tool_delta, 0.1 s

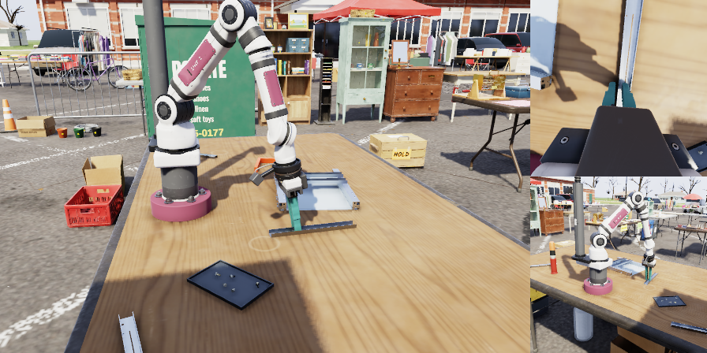R 78 440 914, 16 99 4, 24 0 -97, 11. Camera 455, 0 32 95, 100 0 0

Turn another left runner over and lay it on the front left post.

R500500500500500500489
